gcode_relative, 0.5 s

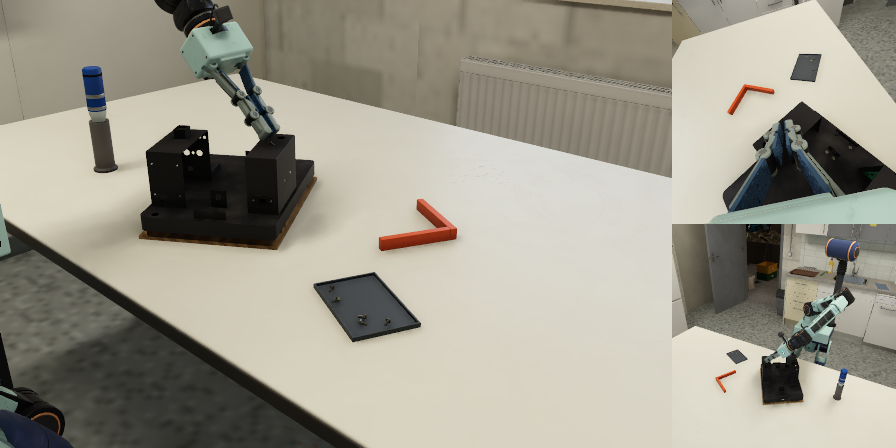R 539 -91 167, 4 -70 -72, -100 -5 -1, 7. Base. Camera -203 -953 514, 66 62 -42, 69 -73 0

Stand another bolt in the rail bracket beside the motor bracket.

G91 G1 X1.0 Y8.7 Z-2.9 A-23.5 B-1.1 C0.3 S0.0
